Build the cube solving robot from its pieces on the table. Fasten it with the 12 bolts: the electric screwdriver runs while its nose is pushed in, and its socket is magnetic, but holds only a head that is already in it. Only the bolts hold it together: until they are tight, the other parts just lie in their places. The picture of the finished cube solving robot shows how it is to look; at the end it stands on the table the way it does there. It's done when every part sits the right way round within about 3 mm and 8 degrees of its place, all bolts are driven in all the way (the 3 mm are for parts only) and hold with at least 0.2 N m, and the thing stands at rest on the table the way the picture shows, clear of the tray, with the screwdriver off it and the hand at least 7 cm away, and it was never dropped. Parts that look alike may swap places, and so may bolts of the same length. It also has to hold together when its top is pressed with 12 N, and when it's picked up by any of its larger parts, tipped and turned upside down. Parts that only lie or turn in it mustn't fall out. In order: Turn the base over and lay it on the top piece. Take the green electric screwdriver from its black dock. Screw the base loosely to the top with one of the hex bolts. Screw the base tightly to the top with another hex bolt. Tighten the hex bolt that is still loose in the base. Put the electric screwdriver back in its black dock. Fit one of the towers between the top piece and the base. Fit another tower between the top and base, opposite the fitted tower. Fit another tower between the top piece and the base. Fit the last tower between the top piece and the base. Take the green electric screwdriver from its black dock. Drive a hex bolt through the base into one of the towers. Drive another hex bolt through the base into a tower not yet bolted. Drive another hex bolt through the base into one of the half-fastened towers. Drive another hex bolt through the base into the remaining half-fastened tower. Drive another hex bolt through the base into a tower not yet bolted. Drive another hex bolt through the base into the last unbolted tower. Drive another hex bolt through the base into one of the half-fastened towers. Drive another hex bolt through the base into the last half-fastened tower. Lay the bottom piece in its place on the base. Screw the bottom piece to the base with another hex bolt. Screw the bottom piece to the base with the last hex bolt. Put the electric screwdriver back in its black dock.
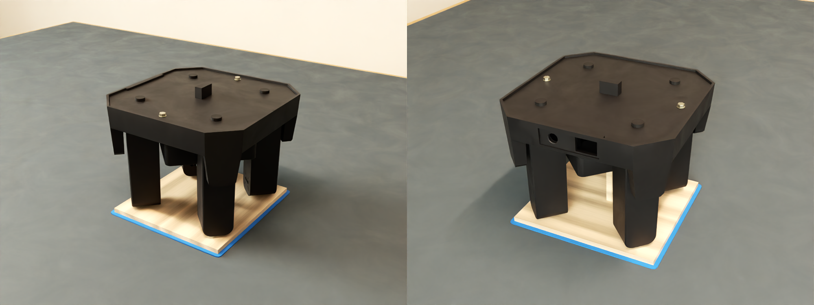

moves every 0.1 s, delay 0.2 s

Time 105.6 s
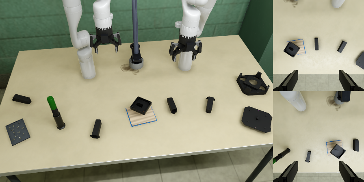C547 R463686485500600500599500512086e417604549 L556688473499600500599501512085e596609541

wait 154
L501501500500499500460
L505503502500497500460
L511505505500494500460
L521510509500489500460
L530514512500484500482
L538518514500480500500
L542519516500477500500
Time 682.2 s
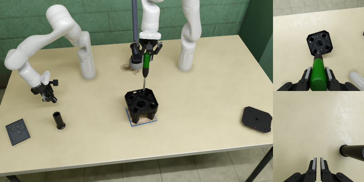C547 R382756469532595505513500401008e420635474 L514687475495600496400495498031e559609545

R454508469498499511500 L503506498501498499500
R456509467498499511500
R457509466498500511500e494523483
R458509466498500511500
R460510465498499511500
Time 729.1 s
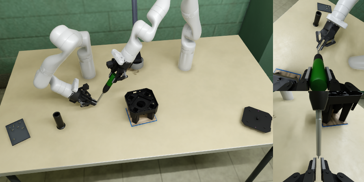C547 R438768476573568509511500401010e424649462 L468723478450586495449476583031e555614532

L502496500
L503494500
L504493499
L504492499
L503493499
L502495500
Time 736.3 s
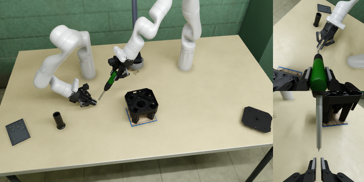C547 R438768476573568509511500401010e424649462 L471719478450586495449476583031e558613534

hold
hold
hold
hold
hold
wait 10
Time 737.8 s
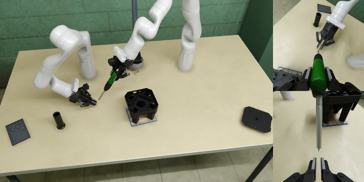C547 R438768476573568509511500401010e424649462 L471719478450586495449476583031e558613534

hold
hold
hold
hold
hold
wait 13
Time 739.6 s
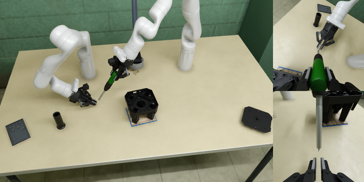C547 R438768476573568509511500401010e424649462 L471719478450586495449476583031e558613534

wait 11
R498497500 L502496500
R495493500500500500503 L504492500500500500500
R488488498500503502503 L509483497500496498500
R481484496500506503503 L514477495500492496500
R475486494500510506503 L517471491501488495500e500494521
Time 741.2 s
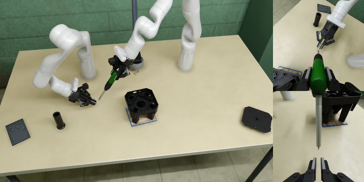C547 R437767476573568509511500401010e424648463 L472717479450586495449476583031e559613535

R471491493501513508503 L520468487502484493500e493496522
R467495491501517510503 L523468484503481491500e488498519
R462499490502522512497e504487512 L525469484503480491500
R458502489503525514500 L527472482504479491500
R455503489505526515500 L529474480505478491500
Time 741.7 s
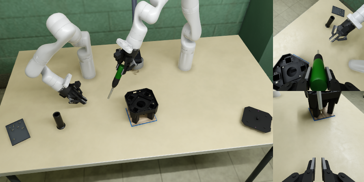C547 R424761472565576494490501400013e421639470 L482703473463592487428480567031e557610544

R452504488507528515500e520495506 L531477479506478491500
R454503489508527514500e527505497 L531481480506479492500
R459503490508524512500e529511492 L530486480506481493500
R464502491508521511500 L528490481506482494500
R467502492509520510500 L526494482506483495500
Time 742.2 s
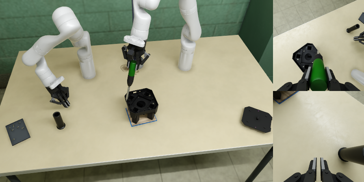C547 R400762466536591478444502417008e428636473 L498690464484598486406489532031e551613542

R468502492509519508500e519517489 L524499483506485496500
R470503493508518507500 L523504484506486496500
R470502493508517506500 L521505486505487496500
R472502493509517505500e509524484 L515504490503491498500
R473502494510517505500 L509505494502494499500
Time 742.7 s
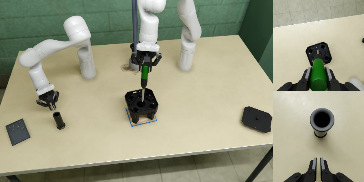C547 R382763461513598484417502444008e438644468 L511687455496600495400496502031e546618530

R473503494509516504500 L507506495502495499500
R472502494509516504500 L506505496502496499500e494506493
R471502495510517503500 L504503497501498499500
R473502494510517502500 L501502499
R471502494510517501500e478530482 L500502500
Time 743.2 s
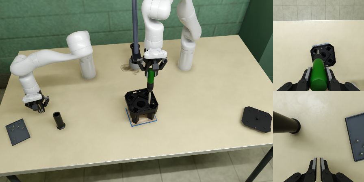C547 R367764457502600499404501472008e439657459 L517691451499600500401499489031e545621524

R472502493509517500500 L501502500
R470502494510518500500
R470502493510518499500 L500499500
R470503493510519499500e456534488
R470505494510518498500
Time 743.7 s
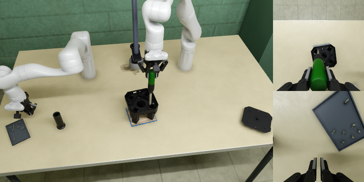C547 R352765453502599517400501505008e427672450 L518692451499600500401499488031e544622524

R473510495510517497500
R479513497507512498500
R488516498503507498500e475512502
R495513498500503499500
R498509500
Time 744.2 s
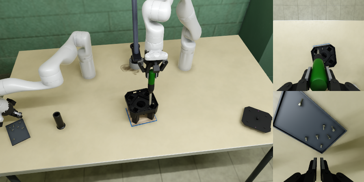C547 R337769450512594533406500535008e402688446 L518692451499600500401499488031e544622524

R501504499
R501502500
hold
hold
hold
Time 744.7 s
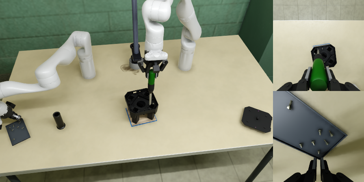C547 R336773450514593533407501538008e399689447 L518692451499600500401499489031e544622524

hold
hold
hold
hold
hold
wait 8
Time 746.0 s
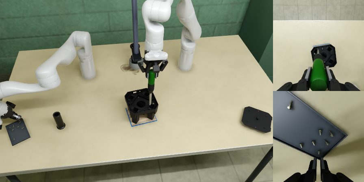C547 R336773450514593533407501537008e400689447 L518692451499600500401499489031e544622524

hold
hold
hold
hold
hold
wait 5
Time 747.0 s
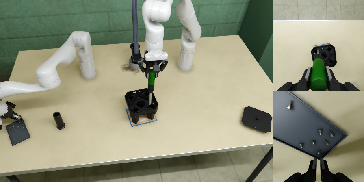C547 R336773450514593533407501537008e400689447 L518692451499600500401499489031e544622524

hold
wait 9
L500500500
R500501500 L500502500
R499502500 L500505500
R499504500 L499509500
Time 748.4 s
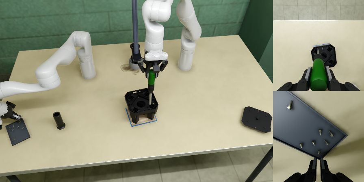C547 R336773450514593533407501537008e400689447 L518692451499600500401499488031e544622524

R499505501 L499510501
R500505501500499500500 L499509501
R500505500 L500506500
R500504499 L500504500
R500503500 L500503500
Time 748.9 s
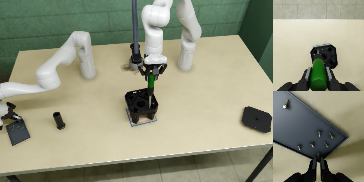C547 R336775450514593533407501537008e399691446 L517697451499600500401499489031e544622525

R500502501 L500502500
R500502501 L500502500
hold
R500501500 L500501499
hold
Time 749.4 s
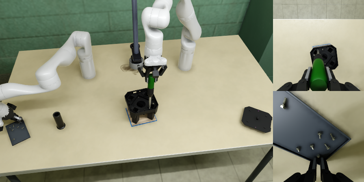C547 R336776450514593533407501537008e400691446 L517699451499600500401499488031e543622525

R500502500 L500501500
hold
R500502500500500500495 L501501501
L501502500
hold
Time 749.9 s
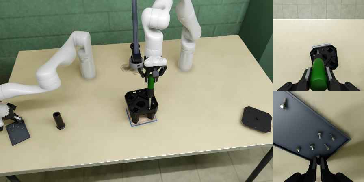C547 R336776450514593533407501537008e400691446 L517699451499600500401499488031e543622525

L500503500
R501499499
L500503500
hold
R500502501
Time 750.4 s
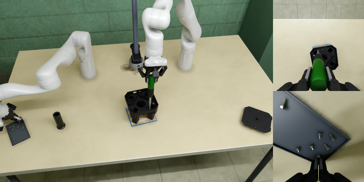C547 R336776450514593533407501537002e400691446 L517700451499600500401499489031e544621525

hold
hold
hold
hold
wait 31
R500501500
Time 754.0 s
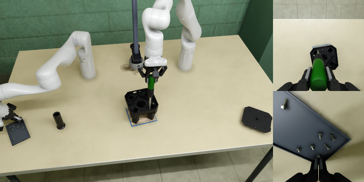C547 R336776450513594533407501537002e400691446 L517700451499600500401499489031e544621525

R500498500 L501502500
R500494500 L501501499
R502486501499498500500 L502501499
R506479502498496501500 L502502500
R515476503495491502500
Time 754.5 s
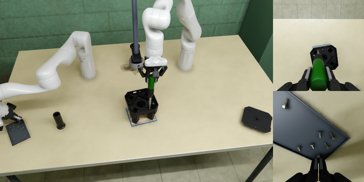C547 R336775450514593533407501536002e400691446 L518700451499600500401499489031e544621525

R523476504493486502500 L502497500
R529480506490482503500e551455510
R534485507489479502500e549441520
R537488508489478502500e543434530
R537490508489479501500e535441533
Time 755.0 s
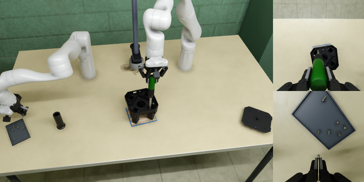C547 R346764453504598521401502514002e416675449 L518700451498600500401498489031e544621525

R537493508489480500500 L501499500
R539494508489479498500e519449539
R542494508488477497500e503439552
R543494509487476496500e488436561 L501499500
R545495509487476495500e478445561
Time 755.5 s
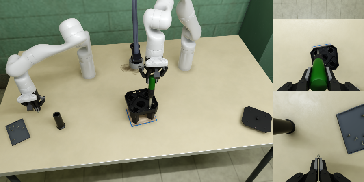C547 R366760458501600501404501474002e433645467 L518700451498600500401498489031e544621525

R544496509488476494500e471456556
R543497508489477493500e466468547 L500499500
R541499508490478492500e465479536 L498499500
R540500508491479491500e465487526 L497500500
R539502509492479490500e464494517
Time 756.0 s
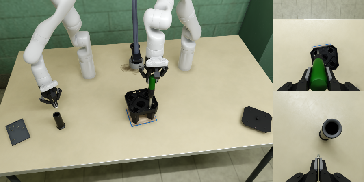C547 R390758463516597482425501434002e421618496 L518700451498600500401498488031e544621525

R539503510492479489500e464500509 L498501500500500499500
R542505511493477487500e461506500 L499500500
R545508511494475486500e456512492
R547511512495474485500
R548513512496474483500e464527469
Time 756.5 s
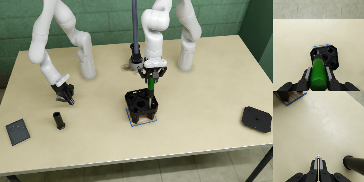C547 R412760468542589482459500409002e403615504 L517701451500600500401500488031e543622525

R546515511498475484500
R541516510499476485500
R531513508500481488500
R519509505500489492500
R509505502500495496500
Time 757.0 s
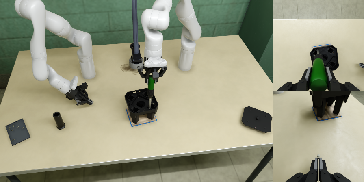C547 R435767475568574503504501400002e387629488 L517701451500600500401500488031e543622525

R504502501
hold
hold
hold
hold
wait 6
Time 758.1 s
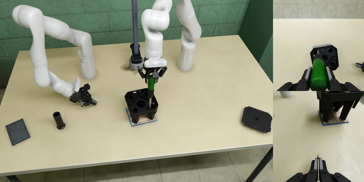C547 R439769476571570508511501401002e385635482 L517701451500600500401500488031e543622525

hold
hold
L500500500
hold
L499500499
L498500498
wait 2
L501500501
L501501502
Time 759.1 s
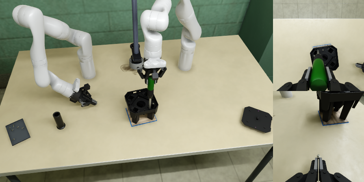C547 R439769476571570508511501401002e385635482 L517701450500600501401500488031e543623524

hold
hold
hold
hold
hold
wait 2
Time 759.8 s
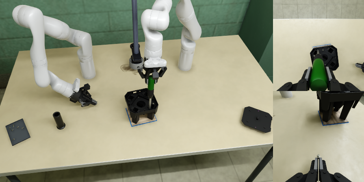C547 R439769476571570508511501401002e385635482 L517701451500600500401500488031e543622525

hold
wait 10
L500502500
L500503500
L501504500
L501504500
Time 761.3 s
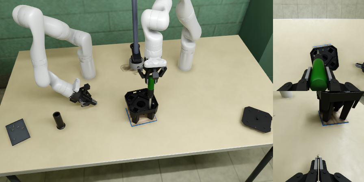C547 R439769476571570508511501401002e385635482 L517701451500600500401500488031e543622525

L500504500
L500504500
L500504500
L500504500
hold
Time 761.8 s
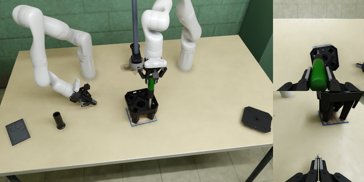C547 R439769476571570508511501401002e385635482 L517701451499600500401499488031e543622525

hold
hold
L500505500
hold
hold
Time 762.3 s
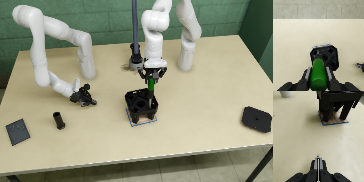C547 R439769476571570508511501401002e385635482 L517702451499600500401499488031e543622525

hold
hold
L500503500
L500502500
L499500500
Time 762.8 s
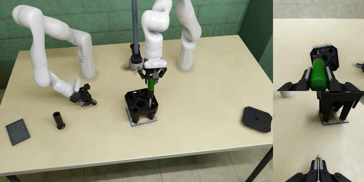C547 R439769476571570508511501401002e385635482 L517702451499600500401499488031e543622525

L499500500
L500500501
hold
hold
hold
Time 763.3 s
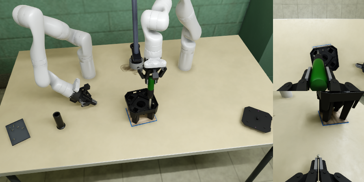C547 R439769476571570508511501401002e385635482 L517701451500600500401500488031e543622525

hold
hold
hold
hold
hold
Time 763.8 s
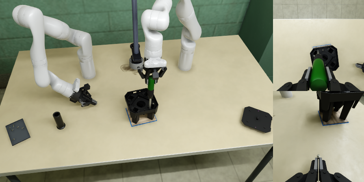C547 R439769476571570508511501401002e385635482 L517701451500600499401500488031e543622525

hold
hold
hold
hold
hold
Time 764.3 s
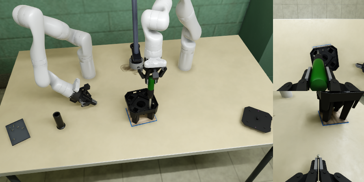C547 R439769476571570508511501401002e385635482 L517701451500600499401500488031e543622525

hold
hold
hold
hold
hold
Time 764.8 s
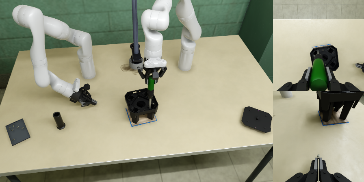C547 R439769476571570508511501401002e385635482 L517701451500600499401500488031e543622525

hold
hold
L500502500
L500504500
L500505500
